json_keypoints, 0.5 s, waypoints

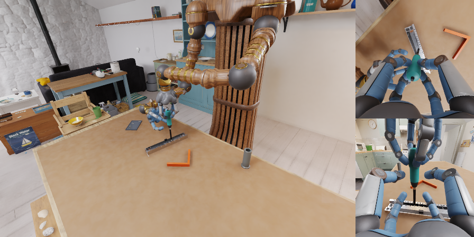R 544 -149 158, 9 100 0, 70 -6 -71, 75, tips 0 -48 179, 48 0 179, 0 47 179, -47 0 179. L 546 -99 224, -8 -9 -99, -19 98 -7, 28, tips 0 23 177, 23 -1 179, 0 -25 179, -25 -1 176. Base. Camera 1161 658 737, -59 -65 -49, -71 70 -7
{"right": {"points": [532.5, -268.5, 157.4, 510.1, -146.1, 191.8, 577.0, -151.9, 124.0], "thumb": [0.0, -47.8, 179.2], "index": [47.5, 0.4, 178.7], "middle": [-0.1, 47.3, 179.3], "ring": [-46.9, -0.1, 179.1]}, "left": {"points": [556.1, -88.4, 342.9, 541.7, -75.8, 222.0, 551.0, -123.1, 225.6], "thumb": [0.0, 22.9, 177.2], "index": [23.3, -1.4, 178.6], "middle": [-0.1, -25.0, 179.1], "ring": [-25.1, -0.6, 176.3]}, "base": [0.0, 0.0, 0.000]}

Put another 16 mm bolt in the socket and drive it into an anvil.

{"right": {"points": [536.4, -227.6, 157.5, 517.1, -105.5, 188.8, 577.7, -110.8, 127.3], "thumb": [0.0, -44.3, 178.2], "index": [43.0, 0.4, 177.8], "middle": [0.0, 41.6, 178.3], "ring": [-42.0, -0.2, 178.1]}, "left": {"points": [556.0, -88.0, 343.9, 543.1, -82.7, 223.6, 549.5, -115.4, 226.1], "thumb": [5.0, -4.1, 159.2], "index": [-19.2, -1.9, 148.2], "middle": [-1.1, 19.8, 146.2], "ring": [15.9, -1.7, 145.2]}}
